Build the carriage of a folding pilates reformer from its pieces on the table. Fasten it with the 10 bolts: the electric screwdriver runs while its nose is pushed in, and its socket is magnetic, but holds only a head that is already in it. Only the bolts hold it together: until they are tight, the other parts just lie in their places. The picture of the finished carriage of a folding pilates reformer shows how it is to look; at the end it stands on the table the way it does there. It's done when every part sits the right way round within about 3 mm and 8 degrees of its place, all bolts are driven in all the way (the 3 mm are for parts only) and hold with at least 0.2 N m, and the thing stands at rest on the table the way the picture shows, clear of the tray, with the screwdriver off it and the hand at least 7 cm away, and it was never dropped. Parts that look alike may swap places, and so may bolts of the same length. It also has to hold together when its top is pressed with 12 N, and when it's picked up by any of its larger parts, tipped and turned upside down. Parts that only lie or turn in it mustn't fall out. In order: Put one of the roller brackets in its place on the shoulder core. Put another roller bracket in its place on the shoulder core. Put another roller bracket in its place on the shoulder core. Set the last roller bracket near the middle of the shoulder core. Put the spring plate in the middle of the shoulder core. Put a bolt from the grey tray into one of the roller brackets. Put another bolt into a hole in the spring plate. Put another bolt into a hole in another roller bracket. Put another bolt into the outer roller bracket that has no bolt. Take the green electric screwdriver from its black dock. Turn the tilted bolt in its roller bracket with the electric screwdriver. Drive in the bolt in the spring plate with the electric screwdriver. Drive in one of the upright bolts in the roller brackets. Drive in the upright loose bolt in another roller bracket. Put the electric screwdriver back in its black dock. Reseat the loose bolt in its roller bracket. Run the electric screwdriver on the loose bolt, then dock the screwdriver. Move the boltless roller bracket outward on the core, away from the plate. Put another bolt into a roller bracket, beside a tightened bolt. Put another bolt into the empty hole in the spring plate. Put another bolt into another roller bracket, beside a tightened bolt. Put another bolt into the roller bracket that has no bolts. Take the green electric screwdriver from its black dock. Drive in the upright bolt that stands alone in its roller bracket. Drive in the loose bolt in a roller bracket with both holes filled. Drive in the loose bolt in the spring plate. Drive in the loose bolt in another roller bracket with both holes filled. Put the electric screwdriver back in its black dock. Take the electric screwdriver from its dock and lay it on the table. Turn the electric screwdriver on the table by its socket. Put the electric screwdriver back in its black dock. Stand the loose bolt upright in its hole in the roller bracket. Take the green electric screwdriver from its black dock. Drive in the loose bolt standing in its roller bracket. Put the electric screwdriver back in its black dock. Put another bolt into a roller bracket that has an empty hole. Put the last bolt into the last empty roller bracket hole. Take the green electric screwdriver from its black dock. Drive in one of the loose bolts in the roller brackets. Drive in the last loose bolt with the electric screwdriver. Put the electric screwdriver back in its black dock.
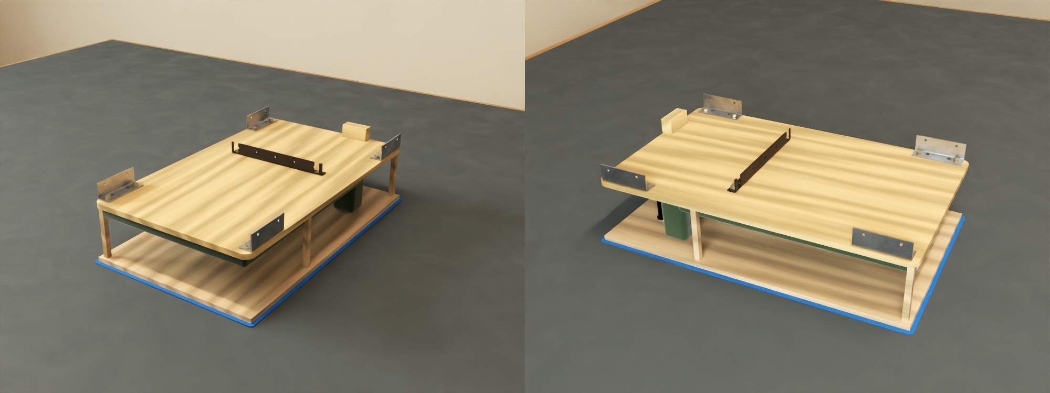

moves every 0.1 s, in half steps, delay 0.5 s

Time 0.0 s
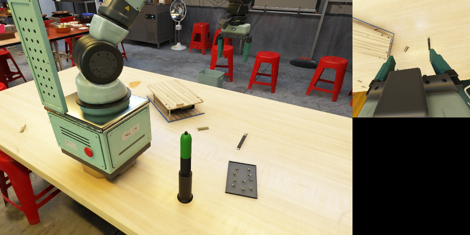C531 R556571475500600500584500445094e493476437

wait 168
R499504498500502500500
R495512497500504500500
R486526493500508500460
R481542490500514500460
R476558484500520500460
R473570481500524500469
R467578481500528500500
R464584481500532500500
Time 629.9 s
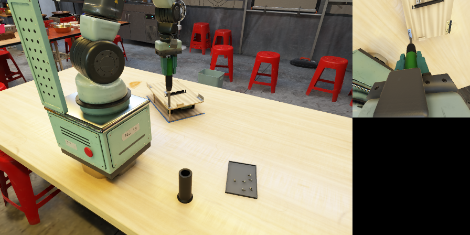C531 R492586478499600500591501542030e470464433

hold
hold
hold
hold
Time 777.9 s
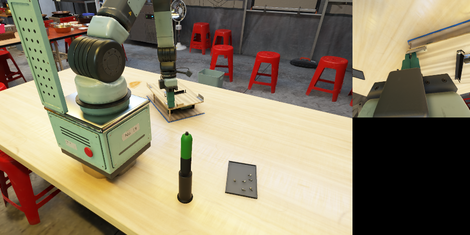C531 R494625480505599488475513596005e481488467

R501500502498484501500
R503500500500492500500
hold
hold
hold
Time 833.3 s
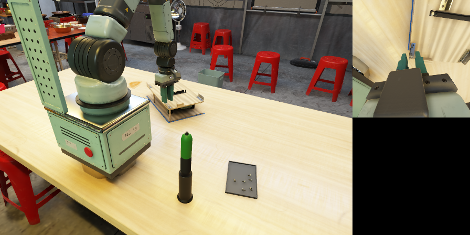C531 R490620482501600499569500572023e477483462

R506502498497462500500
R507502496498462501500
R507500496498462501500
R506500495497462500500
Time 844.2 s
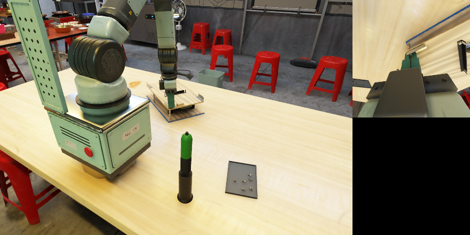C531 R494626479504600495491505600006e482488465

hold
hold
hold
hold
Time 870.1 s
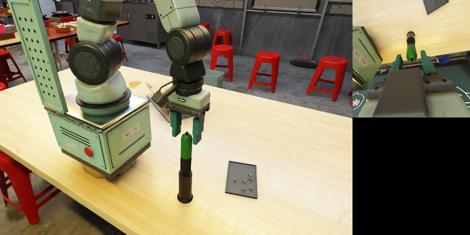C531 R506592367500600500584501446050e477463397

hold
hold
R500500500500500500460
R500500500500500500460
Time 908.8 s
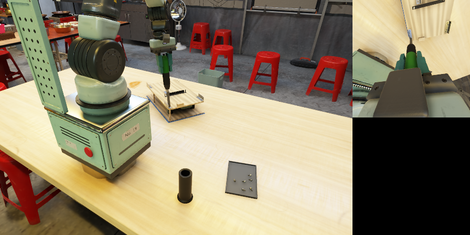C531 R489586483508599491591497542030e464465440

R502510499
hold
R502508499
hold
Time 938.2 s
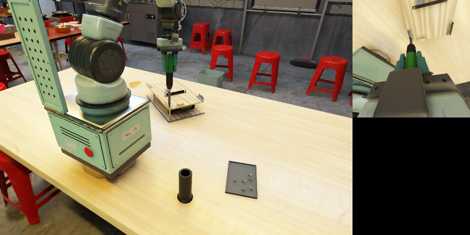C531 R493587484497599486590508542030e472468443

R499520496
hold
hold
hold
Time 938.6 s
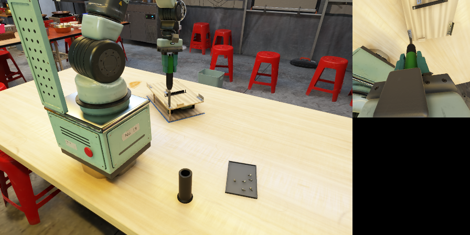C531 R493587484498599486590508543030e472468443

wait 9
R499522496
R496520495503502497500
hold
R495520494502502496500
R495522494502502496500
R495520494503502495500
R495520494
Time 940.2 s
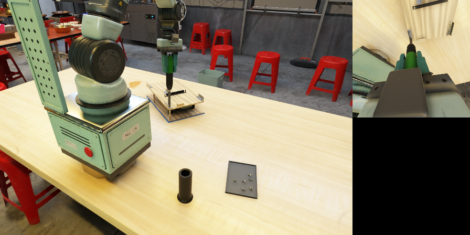C531 R493587484498599486590508543030e471468443

R496522495502502496500
R496522495
R496520495503500497500
R495520494505500496500
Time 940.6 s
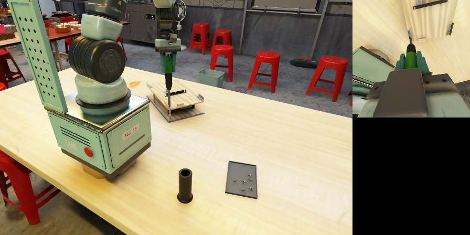C531 R492587484501599486590505542030e470467442

hold
R496522495503500497500
R496520495502500496500
R496520495
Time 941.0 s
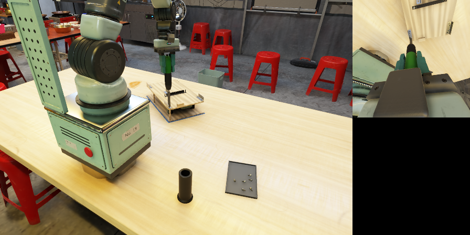C531 R491587484503599487591503542030e469467442

R498520494503500497500
R498520494503500497500
hold
hold
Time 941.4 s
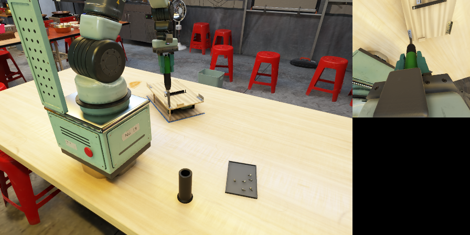C531 R490587484505599487591501542030e467467442

R502522496
hold
hold
hold
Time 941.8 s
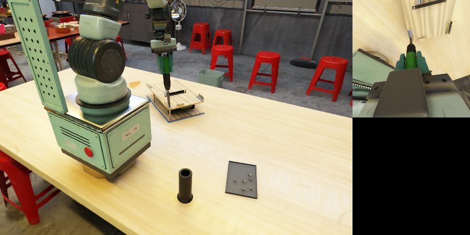C531 R489587484507599487591499542030e466466442

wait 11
R500514497
R500502497
R499494498
R499492498
hold
R500500500
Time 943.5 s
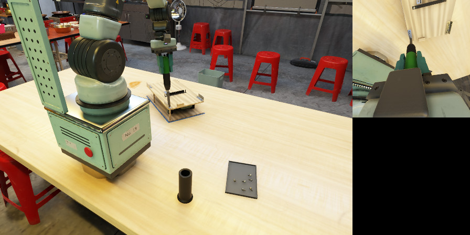C531 R489587484507599487591499542030e466466442

hold
hold
hold
hold
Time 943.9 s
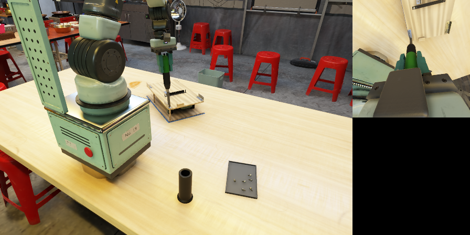C531 R489586484507599488591499542030e466466441

hold
hold
hold
hold
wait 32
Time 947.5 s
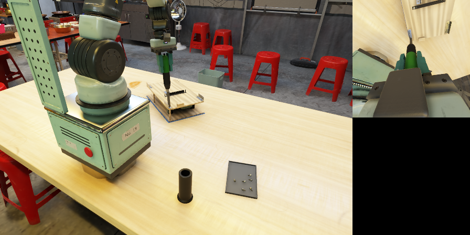C531 R489586484507599488591499542030e466466441

hold
hold
hold
hold
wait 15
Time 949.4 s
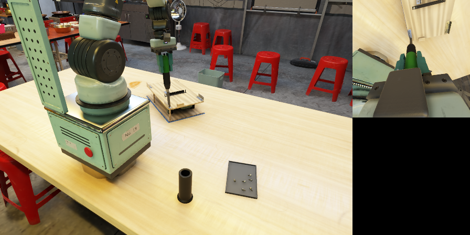C531 R489586484507599488591499542030e466466441

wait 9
R500500500500494500500
R500500500497456505500
R500500500494416511500
R500500500493394514500
R500500500492396512500
R500500500497434508500
R500500500498474504500
hold
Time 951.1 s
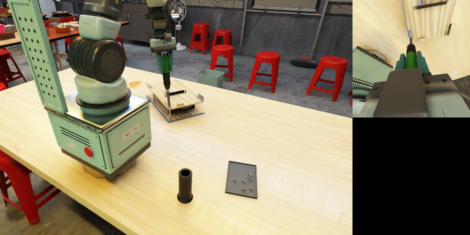C531 R489586484507599488580502560030e467466440

hold
hold
hold
hold
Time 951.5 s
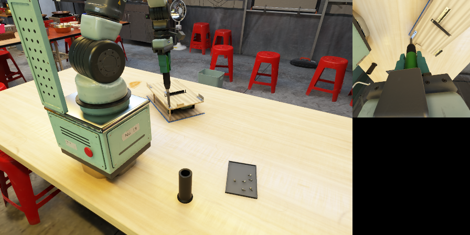C531 R489586484507599488534509594030e470466439

hold
hold
hold
hold
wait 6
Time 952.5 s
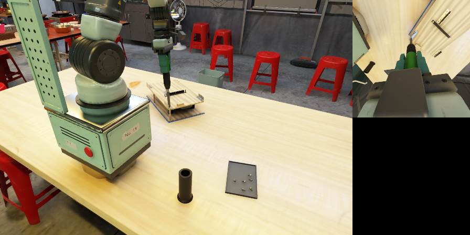C531 R489586484507599488533509594030e470466439

hold
hold
hold
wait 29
R500500500502516499500
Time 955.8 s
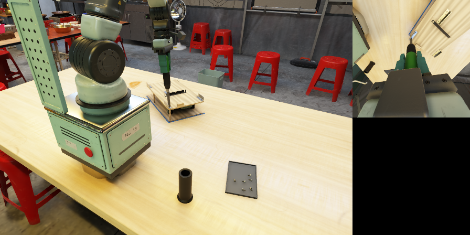C531 R489586484507599488533509594030e470466439

R500498500505556493500
R498498501506592489500
R498498501508606488500
R501498502506594489500
R501498502503554495500
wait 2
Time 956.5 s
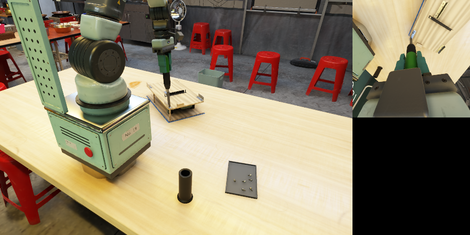C531 R489586484507599488564505576030e468466440

hold
hold
hold
hold
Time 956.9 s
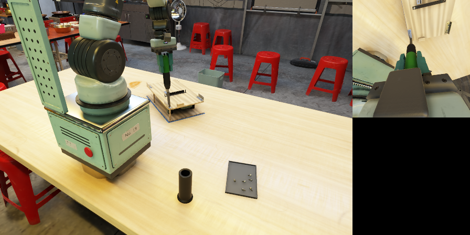C531 R489586484507599488591499542030e466466441

hold
R500500500
R500506500
R500516497
R500516497
hold
R500508497
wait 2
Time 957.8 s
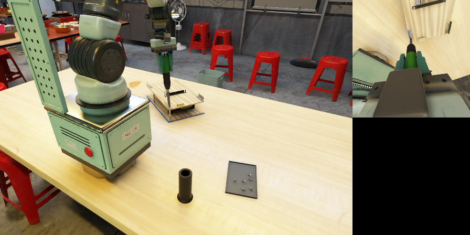C531 R489587484507599487591499542030e466466442

hold
hold
hold
hold
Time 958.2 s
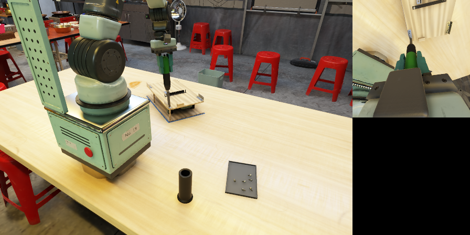C531 R489587484507599488591499542030e466466442

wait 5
R502508499500496500500
R500508497498460504500
R500508497495418510500
R500508497493394514500
R502510499493394514500
R502510499497428508500
R500510497500472503500
hold
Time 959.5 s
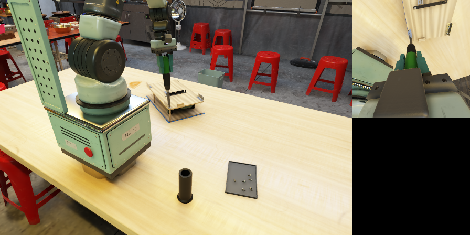C531 R489587484507599488581502558030e468466441

hold
R502510499
hold
hold
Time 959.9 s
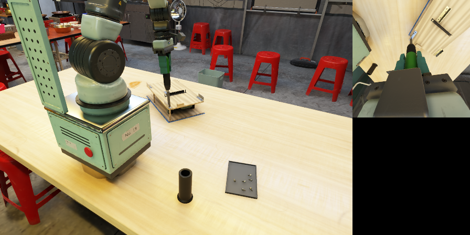C531 R489587484507599488534509594030e471467440

hold
R502508499
R500502500
R500496500
R500494500
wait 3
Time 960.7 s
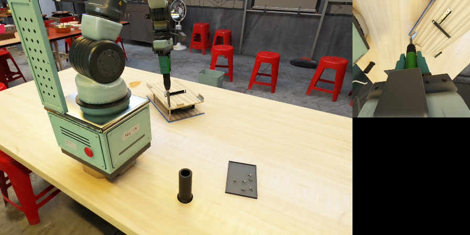C531 R489587484507599488533509594030e471466440

hold
hold
R500498500
hold
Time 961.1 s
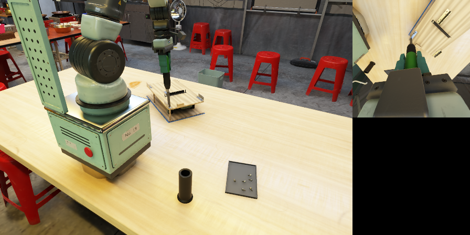C531 R489586484507599488533509594030e470466439

hold
hold
hold
hold
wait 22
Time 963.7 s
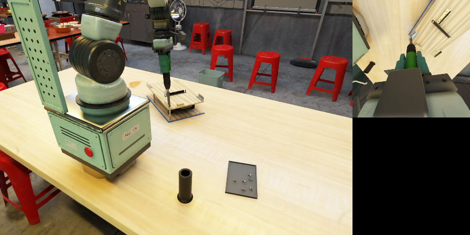C531 R489586484507599488533509594030e470466439

hold
hold
hold
hold
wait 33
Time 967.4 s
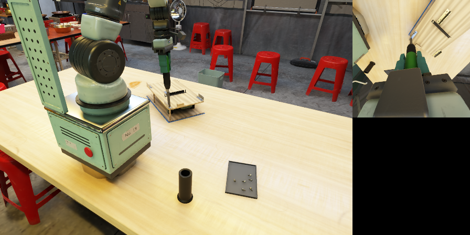C531 R489586484507599488533509594030e470466439

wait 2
R500498503
R498494501
R498488501
R498478501
R501472502
R506466500500502500500
R510462496500506500500
R515460490500512500500
R520462480500520500500
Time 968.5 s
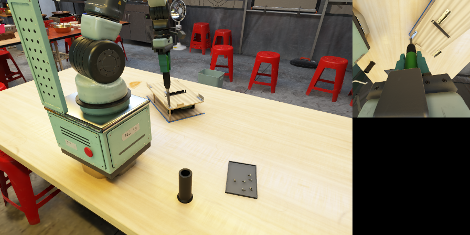C531 R489584484507599488533509594030e469465438

R525468470502528499500
R528474462500532497500
R527478458500536497500
R527480458502538499500
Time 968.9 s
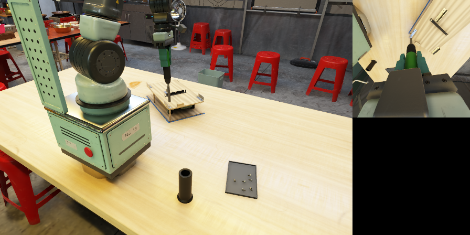C531 R490577483506599488536508593030e466463433

R527480455502538499500
R527482455500538497500
R524484455500538497500
R526484454502538499500
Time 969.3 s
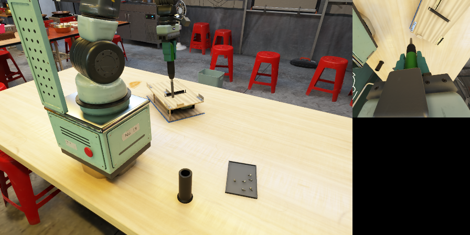C531 R496571477505599488554508584030e464461427

R523486453502538499500
R520486456500538497500
R518488457500538497500
R520490456500538497500
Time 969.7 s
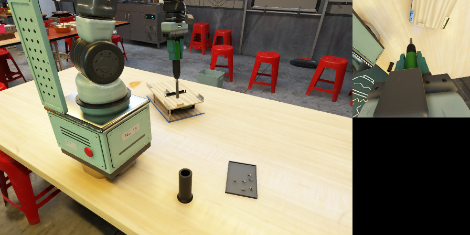C531 R501568468503599488575506565030e461459422

R520490453502538499500
R516490451502538499500
R515492450500538497500
R516490449500538497500
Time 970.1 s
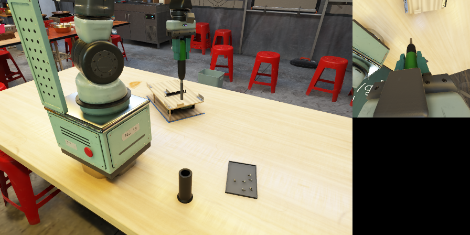C531 R506565459501599488590504543030e458458418

R518490450500538497500
R516490451500538497500
R515492450500540497500
R512494450502538499500
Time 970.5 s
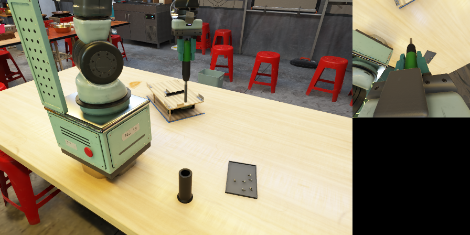C531 R510563449499599489599503516030e456458415

R509496450502538499500
R508496451500538497500
R506496452500538497500
R505498451500538497500
